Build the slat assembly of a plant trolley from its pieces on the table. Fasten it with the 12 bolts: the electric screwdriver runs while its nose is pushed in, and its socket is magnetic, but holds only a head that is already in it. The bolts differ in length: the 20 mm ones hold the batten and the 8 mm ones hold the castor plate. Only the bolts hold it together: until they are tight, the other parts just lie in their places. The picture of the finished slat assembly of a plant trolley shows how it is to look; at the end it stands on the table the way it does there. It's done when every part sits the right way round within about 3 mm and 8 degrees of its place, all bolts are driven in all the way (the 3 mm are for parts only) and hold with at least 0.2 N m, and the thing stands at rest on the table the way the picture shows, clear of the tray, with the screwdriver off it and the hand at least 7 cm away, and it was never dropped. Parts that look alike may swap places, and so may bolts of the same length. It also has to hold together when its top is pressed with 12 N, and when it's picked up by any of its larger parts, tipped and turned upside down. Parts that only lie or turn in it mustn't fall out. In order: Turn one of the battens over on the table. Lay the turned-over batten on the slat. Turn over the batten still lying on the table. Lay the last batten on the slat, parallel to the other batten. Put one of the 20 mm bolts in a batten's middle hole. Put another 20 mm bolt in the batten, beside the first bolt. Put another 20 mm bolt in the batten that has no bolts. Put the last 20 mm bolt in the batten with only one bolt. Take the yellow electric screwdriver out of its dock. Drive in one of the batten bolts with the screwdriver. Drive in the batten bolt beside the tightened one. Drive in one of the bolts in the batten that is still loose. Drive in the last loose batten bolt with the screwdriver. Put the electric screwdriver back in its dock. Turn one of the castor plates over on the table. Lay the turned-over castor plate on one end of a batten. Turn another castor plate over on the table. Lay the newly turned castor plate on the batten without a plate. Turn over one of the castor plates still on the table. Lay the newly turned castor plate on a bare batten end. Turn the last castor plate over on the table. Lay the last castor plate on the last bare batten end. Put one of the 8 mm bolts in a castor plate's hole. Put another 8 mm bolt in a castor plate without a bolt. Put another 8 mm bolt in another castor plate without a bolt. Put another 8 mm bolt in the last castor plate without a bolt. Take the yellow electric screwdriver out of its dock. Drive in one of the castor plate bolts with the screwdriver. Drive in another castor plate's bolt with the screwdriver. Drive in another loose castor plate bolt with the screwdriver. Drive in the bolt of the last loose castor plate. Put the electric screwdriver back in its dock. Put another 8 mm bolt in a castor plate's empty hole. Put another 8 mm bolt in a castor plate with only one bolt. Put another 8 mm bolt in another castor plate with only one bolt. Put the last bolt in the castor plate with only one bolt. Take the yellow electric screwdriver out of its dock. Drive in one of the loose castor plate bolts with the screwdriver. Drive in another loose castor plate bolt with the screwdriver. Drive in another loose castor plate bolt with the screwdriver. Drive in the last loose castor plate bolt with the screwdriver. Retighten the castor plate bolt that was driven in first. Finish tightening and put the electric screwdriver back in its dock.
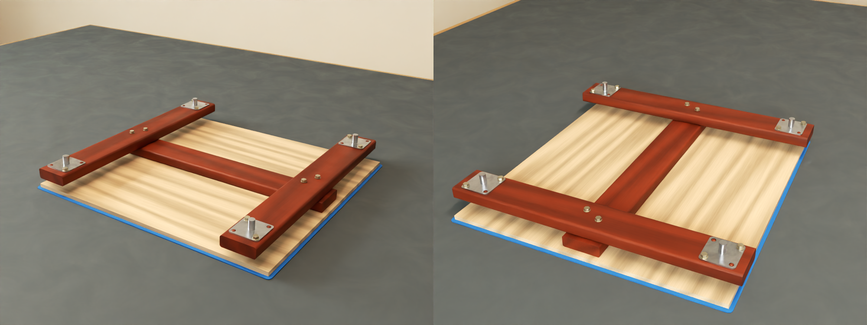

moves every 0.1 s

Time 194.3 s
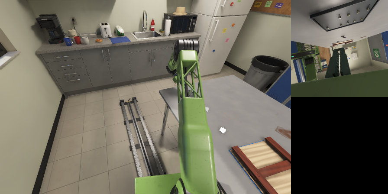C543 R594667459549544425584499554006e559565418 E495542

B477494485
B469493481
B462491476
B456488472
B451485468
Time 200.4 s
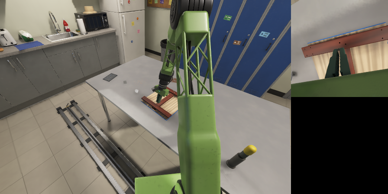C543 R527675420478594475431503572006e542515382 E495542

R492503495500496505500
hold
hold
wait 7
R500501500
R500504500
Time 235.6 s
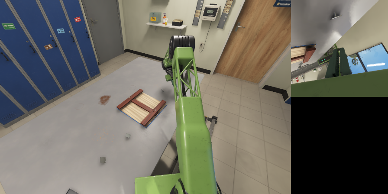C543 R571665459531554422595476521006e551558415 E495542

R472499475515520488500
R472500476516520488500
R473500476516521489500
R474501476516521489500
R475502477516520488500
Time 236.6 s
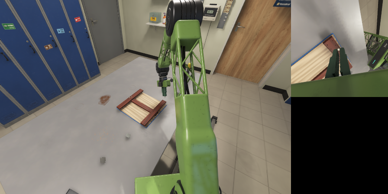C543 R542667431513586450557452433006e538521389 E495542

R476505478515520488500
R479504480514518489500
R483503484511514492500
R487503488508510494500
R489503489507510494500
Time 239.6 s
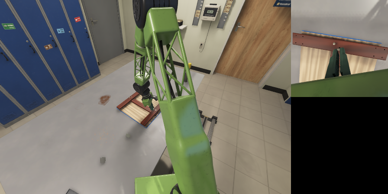C543 R517677404534593490474499404006e509511371 E495542

R500505500
R501504500
R501503500
R500503500
R500503500
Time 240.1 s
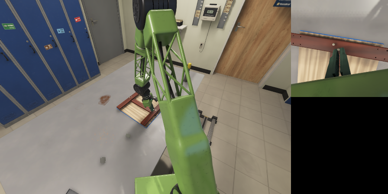C543 R517679404534593490474499404006e508512373 E495542

R500503500
R500503500
R500504501
R500504501
R499504500
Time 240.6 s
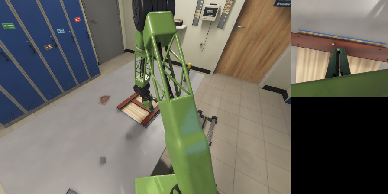C543 R517682404534593490474499404006e508514375 E495542

hold
R500501500
hold
hold
hold
hold
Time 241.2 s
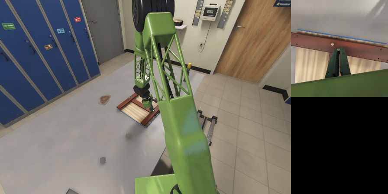C543 R517682404534593490474499404006e508514375 E495542

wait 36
R500500500500500500515
R500500500500500500506
hold
hold
R500497500
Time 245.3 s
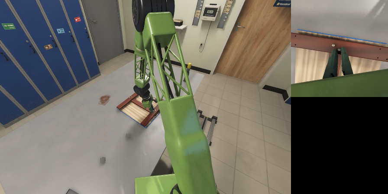C543 R517682404534593490474499404012e508515375 E495542

R501488500
R505480504500501500504
R512475515500503501500
R519475525501504502509
R525476530502506502500
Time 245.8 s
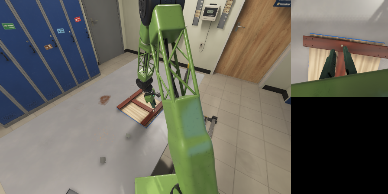C543 R522672411532594489470499405020e515508370 E495542

R527478532502506502505
R528479534502506502500
R528478534502506502506
R527479534502506503500
R527480534502507503506
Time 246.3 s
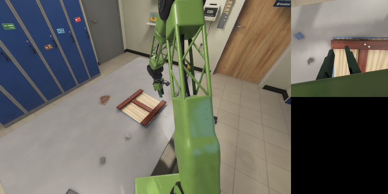C543 R536660427527596489460501408031e531505370 E495542

R528481535502507502500
R528482536502506502506
R529482537502506502500
R529481537503507502506
R528481536503507502500
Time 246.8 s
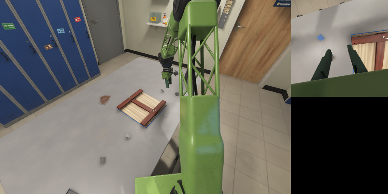C543 R552649447521597489448501415046e543506373 E495542

R528482535502506502505
R529484535502506502500
R529485535502507503506
R529485535503507503500
R529484536503506502505
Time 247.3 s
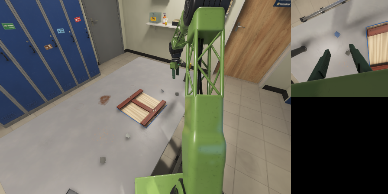C543 R569639469513599491436501423056e555512379 E495542

R530483536502506502500
R530483536502507502503
R530484536502507502500
R528486536502506502500
R529488537503506503500
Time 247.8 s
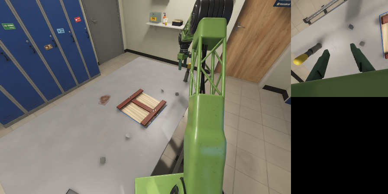C543 R586629489508599492427501432063e565522388 E495542

R529488538503507503500
R530488538502507502500
R530489538502507502504
R530489537503507502500
R530490537503507502500
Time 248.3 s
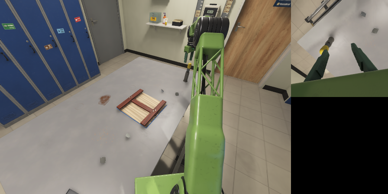C543 R602622510502600496418499442066e577539400 E495542

R527490535502506502497
R524493530502505502500
R517496522502504502500
R510498513
R504500506501501500500
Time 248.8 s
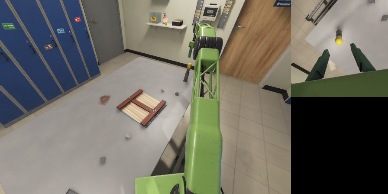C543 R614618524498600499414498449063e586561412 E495542

hold
R500499500
hold
hold
hold
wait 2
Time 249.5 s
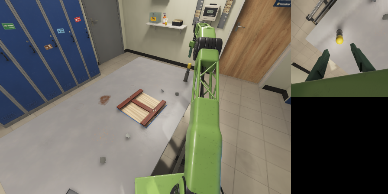C543 R614618524498600500414498450063e586561412 E495542

R500503500500500500503
R500511500500500500503
R500521500500500500495
R501532500
R501540499
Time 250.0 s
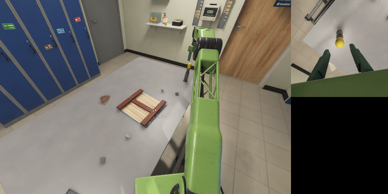C543 R614627524498600500414498450058e586561412 E495542

R500544499500500500497
R499542499500500500493
R500536500
R500529500500500500496
R500522500
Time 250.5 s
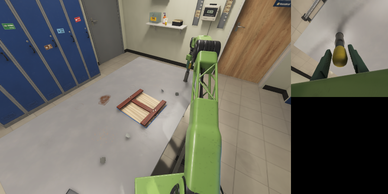C543 R614650524498600499413498450048e586565414 E495542

R500515500
R501507500
hold
hold
hold
R499500500500500500474
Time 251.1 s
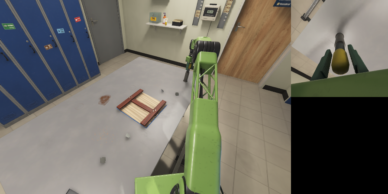C543 R614653524498600499413498450048e587566414 E495542

hold
R500499500
hold
hold
R500494500
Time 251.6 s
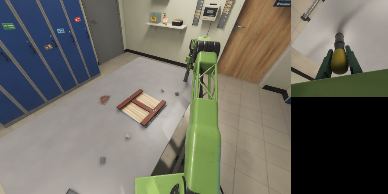C543 R614653524498600499413498450034e586566414 E495542

R500487499
R500475499
R500465500
R500460500
R499458499
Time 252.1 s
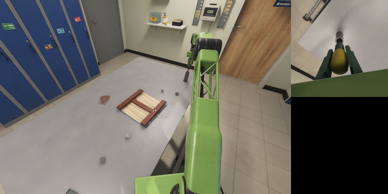C543 R614638524498600500413498450034e586562412 E495542

R500459500
R501461501
R501470501
R500479500
R500488500
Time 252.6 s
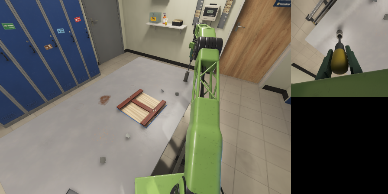C543 R614621524498600499413498450034e586561412 E495542

hold
R500499500
hold
hold
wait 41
R497500497
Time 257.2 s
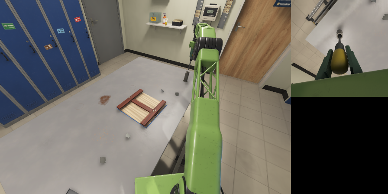C543 R614619524498600499413498450034e586561412 E495542

R491501490500499500500
R484501482500497500500
R478503474500496500500
R474505468500496500500
R471505463500496500500
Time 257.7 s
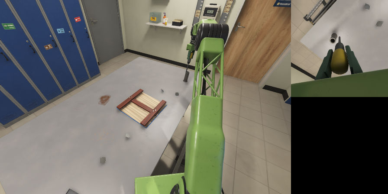C543 R605622513498600499416498445034e579541401 E495542

R470504461500495500500
R471503461499495500500
R471503462499495500500
R470505463500495500500
R469505462500495500500
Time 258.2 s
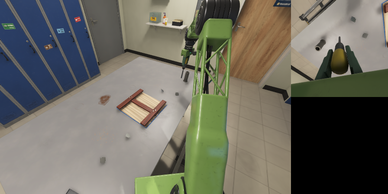C543 R588625491499600500422499438034e569520385 E495542

R469505462499495500500
R468505463499495500500
R469505464499495500500
R470505463499495501500
R469506463500495501500
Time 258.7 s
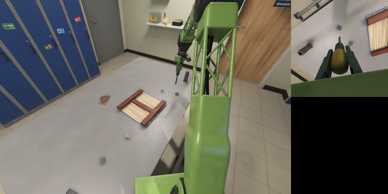C543 R572628473499600499428499431034e560506372 E495542

R470506462500495500500
R470506462499495500500
R471506462499496500500
R471506461500495500500
R471506461500495500500
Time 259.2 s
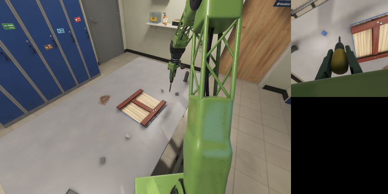C543 R554633449499600499435499424034e551496360 E495542

R471507462499495500500
R470507462499495500500
R470506462499495500500
R470505462500495500500
R470506463500495501500
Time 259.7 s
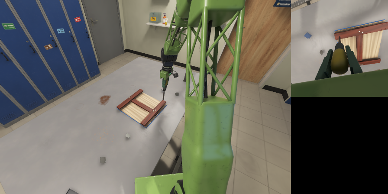C543 R539637430500600498442499418034e542490349 E495542

R470505465499495501500
R472505468499496500500
R477504473500497500500
R484501480500497500500
R490501488
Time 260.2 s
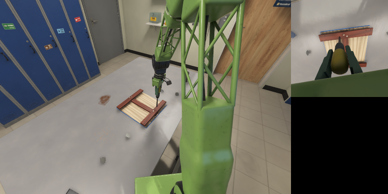C543 R524640411500600499450499414034e535486342 E495542

hold
hold
hold
hold
R500499500
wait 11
R499500498
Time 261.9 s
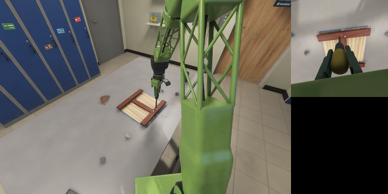C543 R523640410500600498450498414034e534486341 E495542

R498500494
R498501492
R498502493
R498503496
R499504498
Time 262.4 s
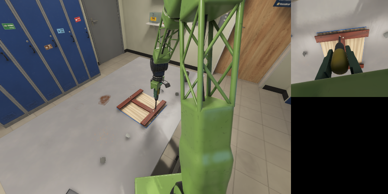C543 R522642407500600498450499414034e533486341 E495542

R500504499
hold
hold
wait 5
R500500500
R500501499
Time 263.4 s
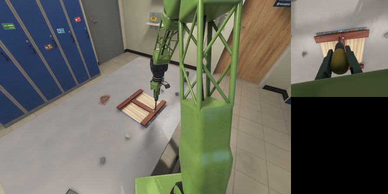C543 R522643407500600498450498414034e533486342 E495542

R500501499
hold
R500501500
hold
R500501500
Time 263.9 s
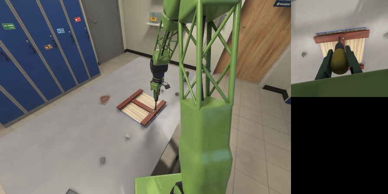C543 R522644406500600498450498414034e533486342 E495542

hold
hold
hold
R500500500
hold
hold
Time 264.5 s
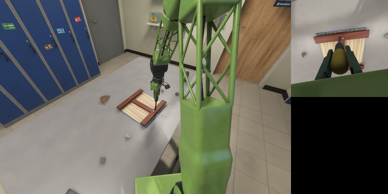C543 R522644406500600498450498414034e533486342 E495542

R500501500
hold
hold
hold
hold
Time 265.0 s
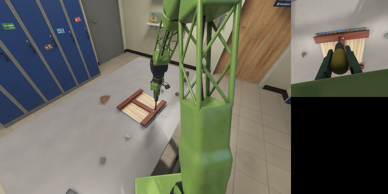C543 R522644406500600498450498414034e533486342 E495542

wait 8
R500502500
hold
R500502500
R500503500
hold
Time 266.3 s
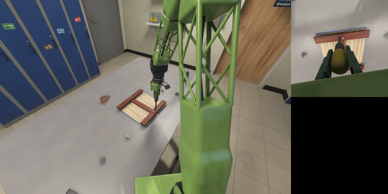C543 R522644406500600498450498414034e533487342 E495542

R500503500
hold
hold
hold
hold
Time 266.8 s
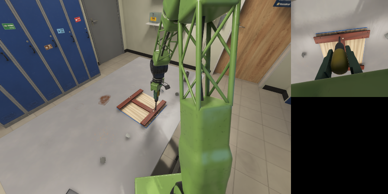C543 R522645406500600498450499414034e533487343 E495542

hold
R500501500
hold
R500502500
R500503500
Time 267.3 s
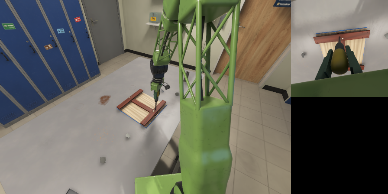C543 R522645407500600498450499414034e533487343 E495542

hold
hold
R500503499
hold
hold
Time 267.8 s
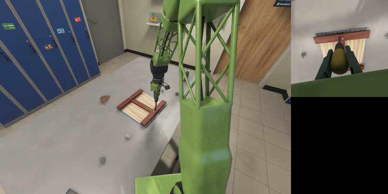C543 R522645406500600498450499414034e533487343 E495542

hold
R500503500
hold
hold
hold
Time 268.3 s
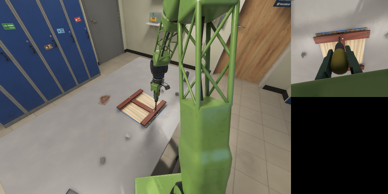C543 R522645407500600498450499413034e533487343 E495542

R500503500
hold
hold
R500503500
hold
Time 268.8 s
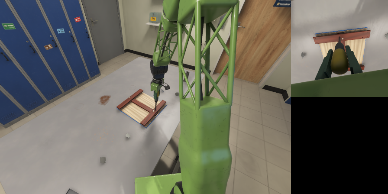C543 R522646407500600498450498413034e533487344 E495542

hold
hold
R500503500
hold
hold
